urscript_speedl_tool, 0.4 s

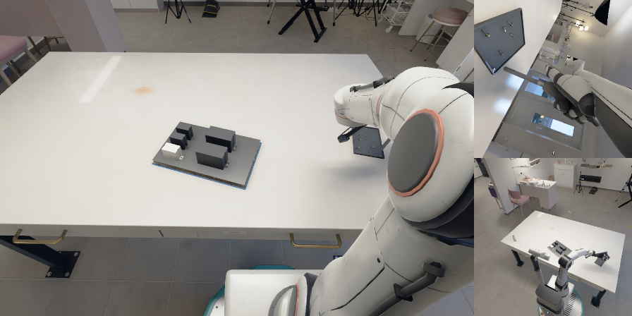R 543 430 465, 87 33 -37, 41 -5 91, 0, tips 93 135 113, 30 46 98, 8 46 82, -16 47 78, -41 59 64. Base. Head 0 50. Camera 592, 0 77 64, 100 0 0

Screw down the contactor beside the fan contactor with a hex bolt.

speedl(in_tool([0.031, -0.011, 0.007, 0.40, 0.52, 0.76]), a=5)
rq_move(255)
set_thumb([0.000, 0.000, 0.000])
set_index([0.000, 0.000, 0.000])
set_middle([0.000, 0.000, 0.000])
set_ring([0.000, 0.000, 0.000])
set_little([0.000, 0.000, 0.000])
set_base([0.000, 0.000, 0.000])
set_head([0.00, 0.00])
